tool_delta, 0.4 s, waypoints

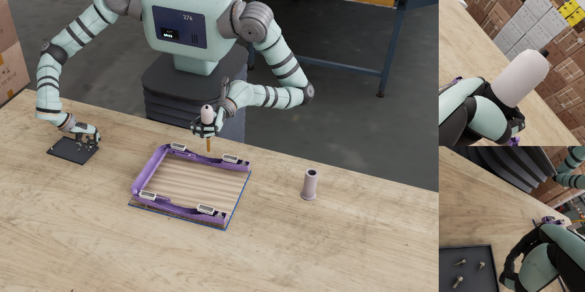R -422 1099 1297, 6 100 -7, 97 -4 25, 0, tips 14 33 90, 16 43 92, 6 37 53. L -74 914 1169, -96 7 -26, -27 -29 92, 0, tips 13 -31 102, 17 -37 103, 3 -36 101. Base. Camera 1132, 0 64 77, 100 -1 0

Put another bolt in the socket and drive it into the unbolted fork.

R462546511509485529500t502512493i503488491m500500500 L479504641482483463500t507482493i498520487m500500500 B500500500
